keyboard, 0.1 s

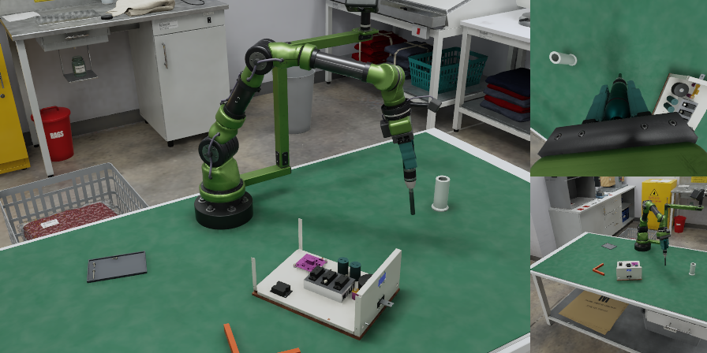R 328 655 1329, 28 96 -3, -16 2 -99, 32. Camera 905, -2 46 89, 100 4 0

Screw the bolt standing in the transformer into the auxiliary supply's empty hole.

> a11 f1 s17 e2 j1 x32
